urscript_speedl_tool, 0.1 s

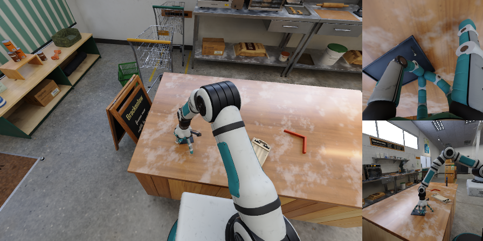R 9 884 540, -5 100 -1, -97 -5 -23, 4, tips 0 -9 131, 102 -33 138, 7 8 132, -7 8 132, -100 -32 139. Base. Camera 900, 0 78 62, 100 0 0

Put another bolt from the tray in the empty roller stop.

speedl(in_tool([0.009, -0.016, -0.069, 0.00, 0.00, 0.00]), a=5)
rq_move(252)
set_thumb([0.000, 0.000, 0.000])
set_index([0.000, 0.000, 0.000])
set_middle([0.000, 0.000, 0.000])
set_ring([0.000, 0.000, 0.000])
set_little([0.000, 0.000, 0.000])
set_base([0.000, 0.000, 0.00])
